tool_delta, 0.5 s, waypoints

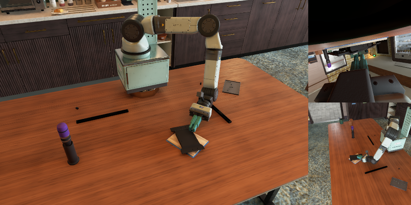R 171 694 742, -47 27 -84, 87 -1 -49, 6. Camera 1505, 0 59 80, 100 1 0

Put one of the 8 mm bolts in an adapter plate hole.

R504500501500500500494
